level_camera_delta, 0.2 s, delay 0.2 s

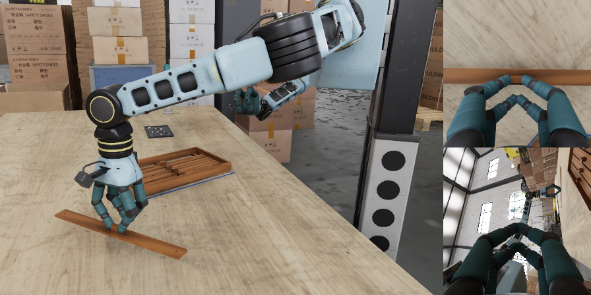R 67 225 1141, -37 -34 -86, 6 92 -39, 0, tips 19 -2 130, 19 5 131, -19 4 130, -19 -3 130. L -184 357 616, 0 100 0, -89 0 45, 12, tips 19 12 130, 19 -16 130, -19 -5 130, -19 5 130. Base. Camera 411, 1 32 95, 100 -2 0

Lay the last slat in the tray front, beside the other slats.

R500500500500500500500t500513492i500478487m500480488r500520487 L508462605500493499488t500486494i500522490m500520488r500480489 B500500500
